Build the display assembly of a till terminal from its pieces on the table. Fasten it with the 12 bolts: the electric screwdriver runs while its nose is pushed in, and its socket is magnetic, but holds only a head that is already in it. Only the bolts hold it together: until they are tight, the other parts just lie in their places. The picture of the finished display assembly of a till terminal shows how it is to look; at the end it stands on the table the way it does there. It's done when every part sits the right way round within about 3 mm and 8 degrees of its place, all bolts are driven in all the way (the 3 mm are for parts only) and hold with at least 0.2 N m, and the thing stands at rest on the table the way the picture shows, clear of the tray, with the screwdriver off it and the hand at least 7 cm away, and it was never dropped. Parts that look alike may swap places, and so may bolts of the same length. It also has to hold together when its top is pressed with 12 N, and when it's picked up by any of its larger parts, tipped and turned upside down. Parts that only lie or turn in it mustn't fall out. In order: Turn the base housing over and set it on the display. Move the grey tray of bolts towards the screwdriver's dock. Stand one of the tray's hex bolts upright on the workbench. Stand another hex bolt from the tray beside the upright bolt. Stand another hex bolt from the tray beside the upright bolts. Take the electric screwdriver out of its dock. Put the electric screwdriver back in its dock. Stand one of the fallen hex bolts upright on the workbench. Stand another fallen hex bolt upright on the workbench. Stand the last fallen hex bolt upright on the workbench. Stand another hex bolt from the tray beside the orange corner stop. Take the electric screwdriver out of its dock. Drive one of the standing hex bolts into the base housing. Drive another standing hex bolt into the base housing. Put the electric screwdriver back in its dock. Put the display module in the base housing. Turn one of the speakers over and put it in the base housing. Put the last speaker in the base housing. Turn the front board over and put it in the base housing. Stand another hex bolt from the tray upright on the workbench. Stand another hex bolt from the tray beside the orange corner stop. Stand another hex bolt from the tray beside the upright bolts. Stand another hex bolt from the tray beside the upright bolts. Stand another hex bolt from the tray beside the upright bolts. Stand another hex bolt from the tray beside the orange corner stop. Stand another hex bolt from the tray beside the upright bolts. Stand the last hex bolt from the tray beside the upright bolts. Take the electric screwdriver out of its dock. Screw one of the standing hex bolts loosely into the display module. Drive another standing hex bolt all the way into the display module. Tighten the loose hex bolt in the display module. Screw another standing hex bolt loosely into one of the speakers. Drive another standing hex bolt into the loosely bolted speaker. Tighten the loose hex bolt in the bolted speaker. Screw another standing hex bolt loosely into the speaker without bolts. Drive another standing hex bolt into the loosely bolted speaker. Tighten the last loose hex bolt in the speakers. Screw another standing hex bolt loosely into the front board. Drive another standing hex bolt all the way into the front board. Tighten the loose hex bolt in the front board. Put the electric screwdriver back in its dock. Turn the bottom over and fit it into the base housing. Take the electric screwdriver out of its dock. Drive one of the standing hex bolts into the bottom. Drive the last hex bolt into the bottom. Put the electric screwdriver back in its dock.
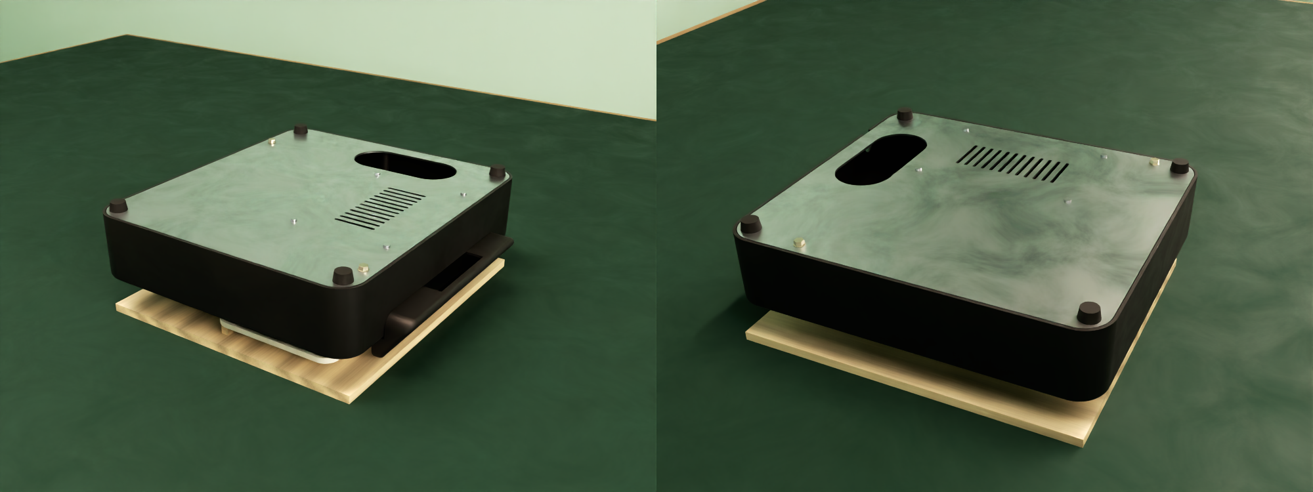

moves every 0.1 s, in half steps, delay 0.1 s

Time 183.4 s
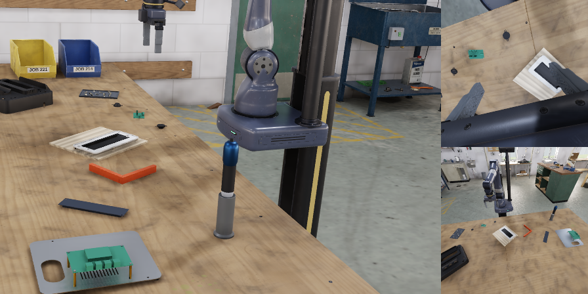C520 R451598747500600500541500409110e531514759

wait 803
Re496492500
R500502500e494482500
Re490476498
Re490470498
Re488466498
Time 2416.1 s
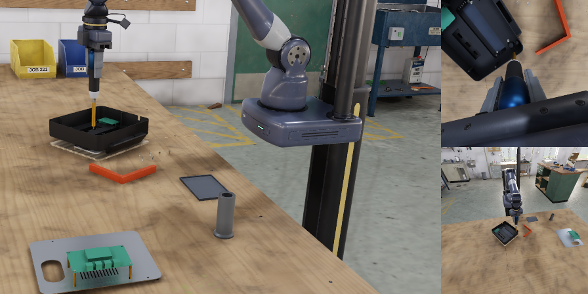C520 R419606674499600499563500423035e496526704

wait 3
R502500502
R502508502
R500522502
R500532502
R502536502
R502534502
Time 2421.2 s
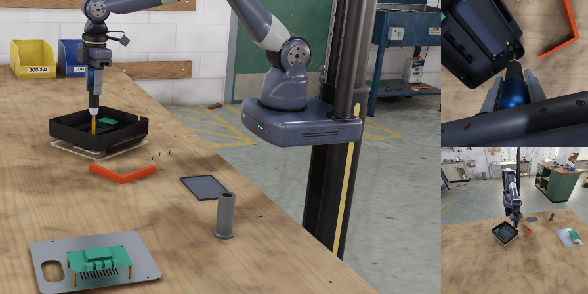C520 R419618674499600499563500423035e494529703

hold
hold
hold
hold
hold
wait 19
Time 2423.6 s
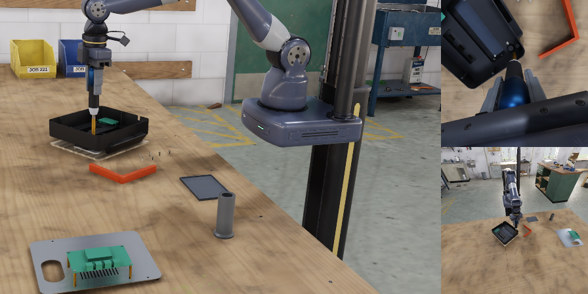C520 R419618674499600499563500423035e494529703

hold
hold
hold
hold
hold
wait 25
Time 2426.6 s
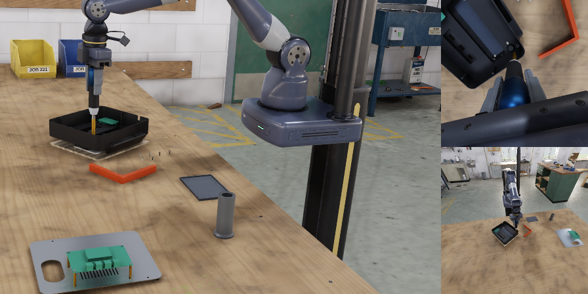C520 R419618674499600499563500423035e494529703

hold
hold
hold
hold
hold
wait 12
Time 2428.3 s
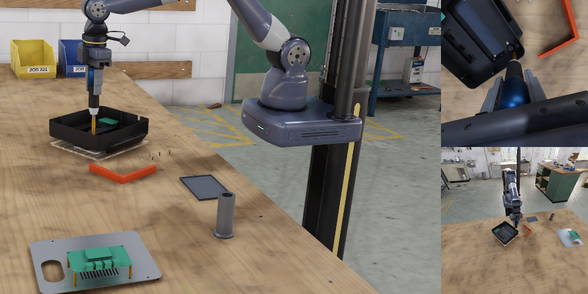C520 R419618674499600499563500423035e494529703

hold
hold
hold
hold
hold
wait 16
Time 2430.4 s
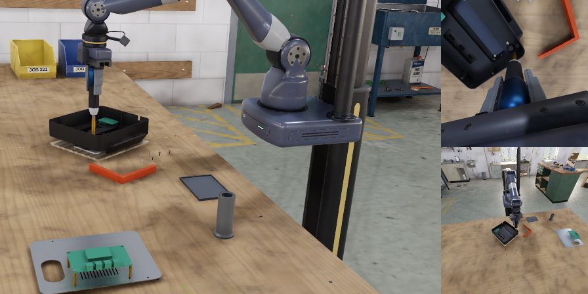C520 R419618674499600499563500423035e494529703

hold
hold
hold
hold
hold
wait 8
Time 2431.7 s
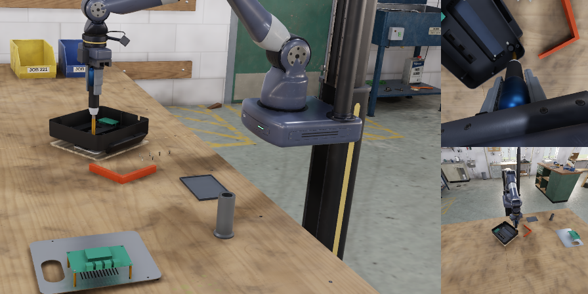C520 R419618674499600499563500423035e494529703

R502498502
R502500502
R502502502
hold
R504500502
R502502502
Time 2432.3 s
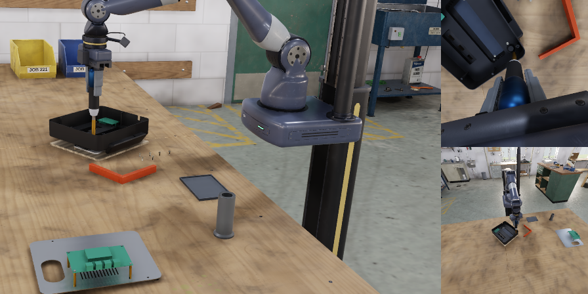C520 R419618674499600499563500423035e494530703

R500502500
R500502500
hold
hold
R502496502
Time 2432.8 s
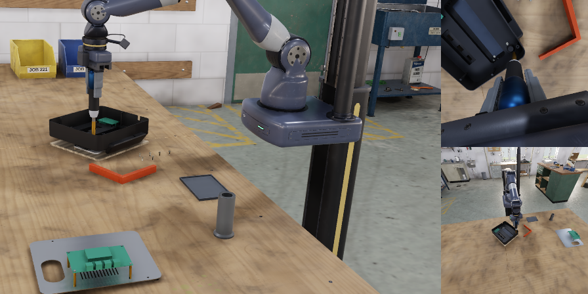C520 R419620674499600499563500423035e493530703

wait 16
R500498500
R500500500
R502502502
R502500502
hold
hold
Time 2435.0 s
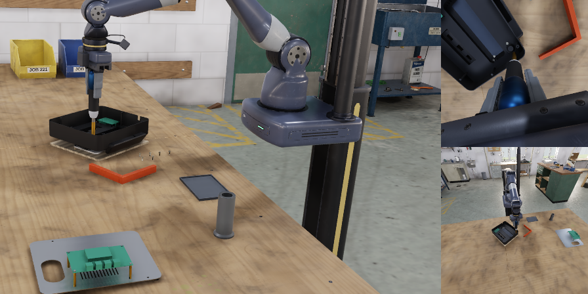C520 R419620674498600499563500423035e493530703

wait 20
R502496502
R504492502
hold
R502494502
hold
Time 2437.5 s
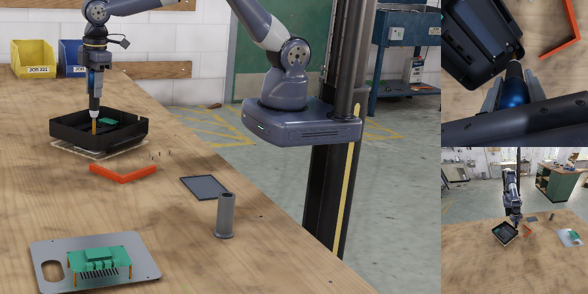C520 R419619674499600499563500423035e493530703

R500498502
R502500502
R502502502
hold
hold
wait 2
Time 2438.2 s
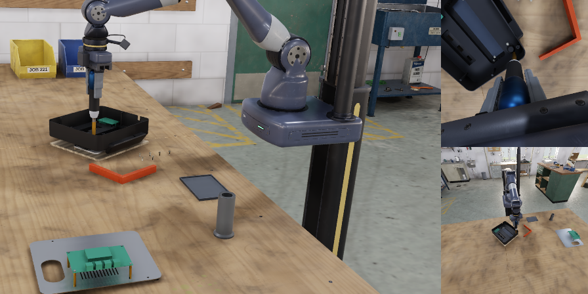C520 R419620674499600499563500423035e493530703

hold
hold
hold
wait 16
R500496502
R500494502
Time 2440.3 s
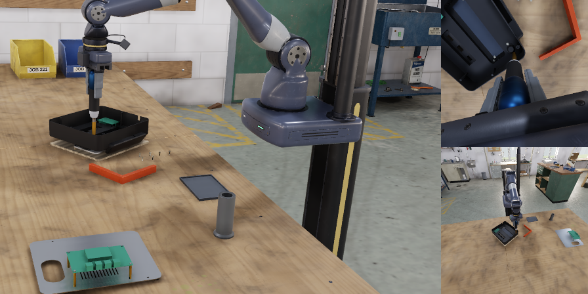C520 R419620674499600499563500423035e493530703

hold
R502496502
hold
R502500502
R502502502
hold
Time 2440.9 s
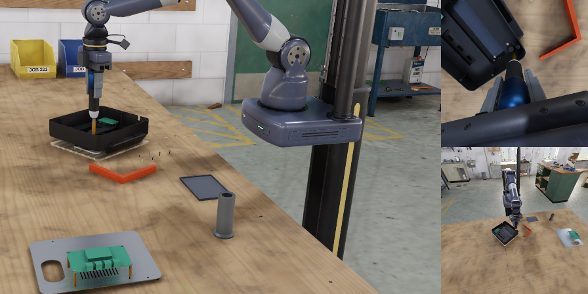C520 R419620674498600499563500423035e493530703

hold
hold
hold
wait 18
R500498500
R500494500
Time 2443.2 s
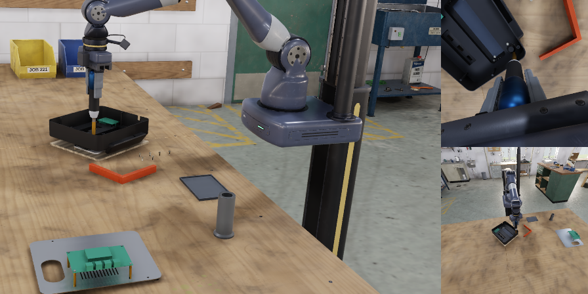C520 R419620674499600499563500423035e493530703

hold
hold
R502498502
R502500502
R502502502
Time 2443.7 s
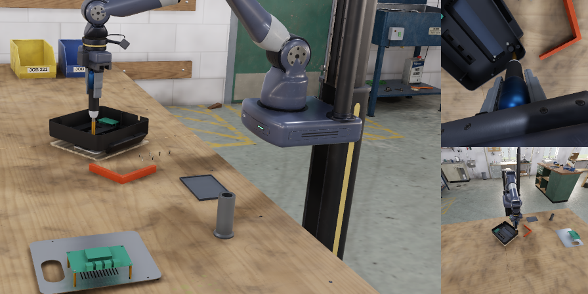C520 R419620674499600499563500423035e493530703

R502504502
hold
hold
hold
hold
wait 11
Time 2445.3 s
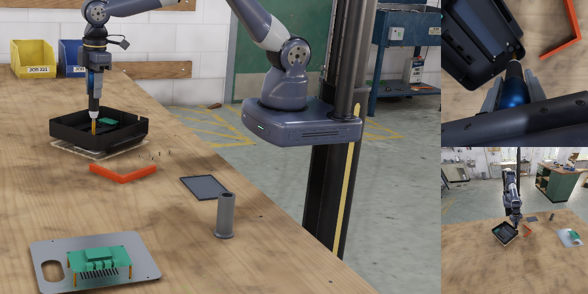C520 R419620674499600499563500423035e493530703

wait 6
R502498502
R504496500
R504496500
hold
hold
R500498500
R500500500
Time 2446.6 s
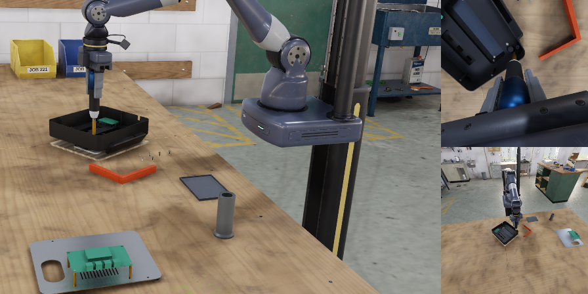C520 R419620674499600499563500423035e493530703

R502502500
hold
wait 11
R502502502
R502504502
R502508500
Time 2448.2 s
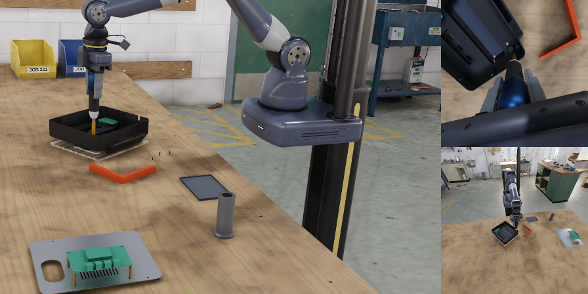C520 R419620674498600499563500423035e493530703

R500510500
hold
R502506502
hold
hold
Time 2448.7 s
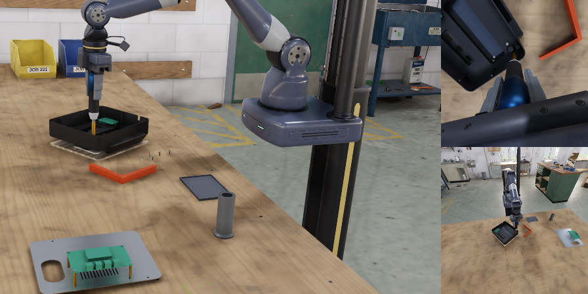C520 R419621674498600499563500423035e493531703

hold
hold
hold
hold
hold
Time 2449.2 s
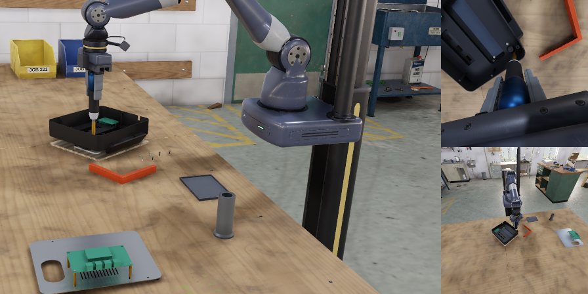C520 R419621674498600499563500423035e493531703

hold
hold
hold
hold
R504504502
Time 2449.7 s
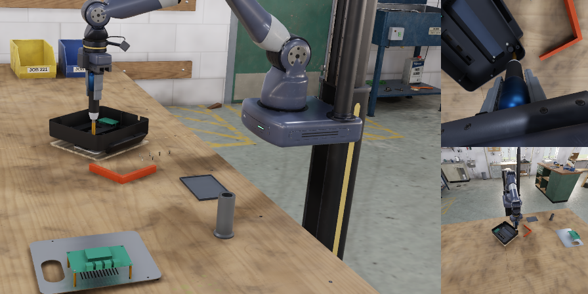C520 R419621674498600499563500423035e493531703

hold
hold
hold
hold
hold
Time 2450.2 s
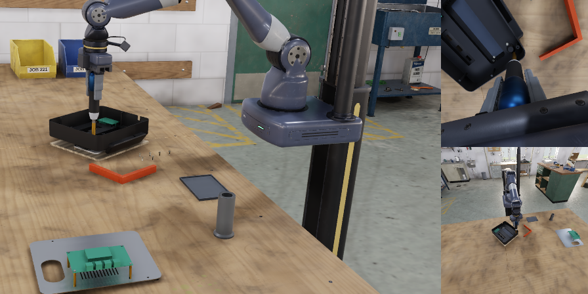C520 R419621674498600499563500423035e493530703

hold
hold
R502504500
hold
R502506500
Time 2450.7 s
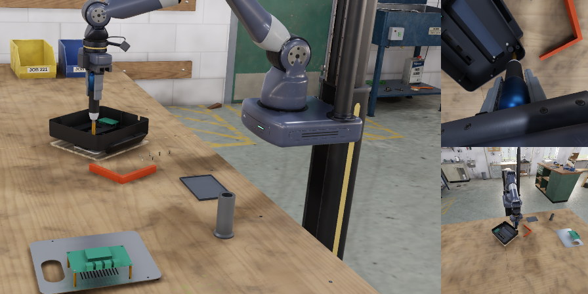C520 R419621674498600499563501423035e493531703

R502506502
hold
R500504502
hold
hold
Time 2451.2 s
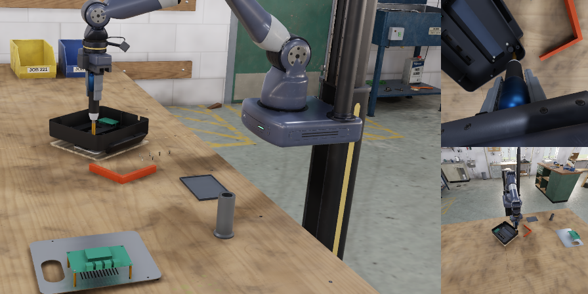C520 R419621674499600499563500423035e493531703

R502506502
hold
hold
R502504500
hold
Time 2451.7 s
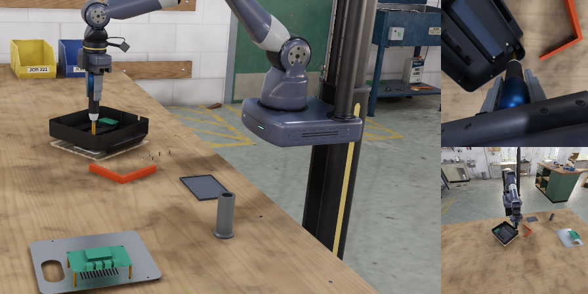C520 R419622674498600499563500423035e493531703

hold
R504506500
hold
hold
hold
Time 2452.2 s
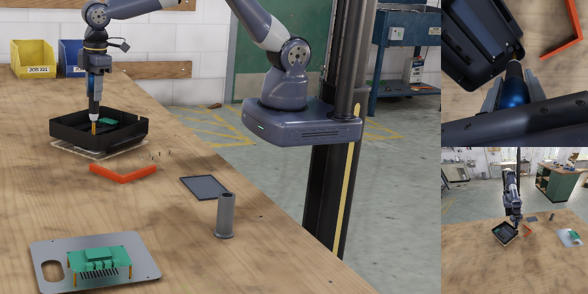C520 R419622674498600500563501423035e493531703

hold
hold
hold
hold
hold
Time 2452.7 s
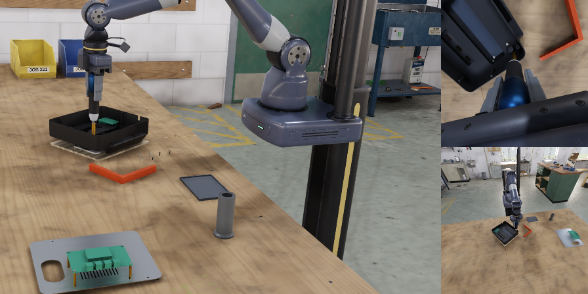C520 R419622674498600500563501423035e493531703

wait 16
R502504500
R502502500500500500500
R504498498502500502500
R510498492506502506500
R518498488508502512500
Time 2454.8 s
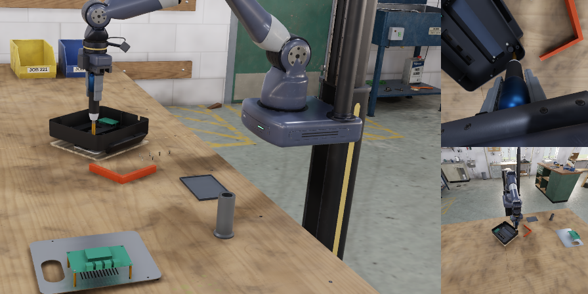C520 R419621673498600501563502423035e493531702

R526500485512500518500
R530500481514498520500
R530502481514500518500
R528502483514500518500
R526504483514500518500
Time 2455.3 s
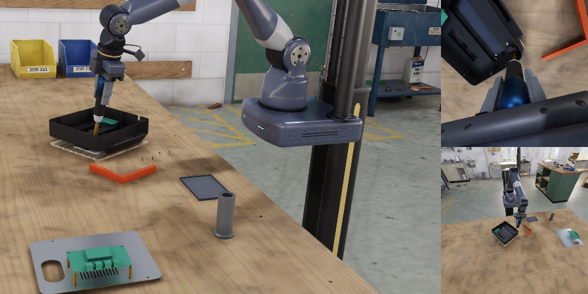C520 R426622668480597513561523424035e502524697

R524504485514500516500
R520504488510500512500
R514504494508500508500
R508498498
R504492500502500502500
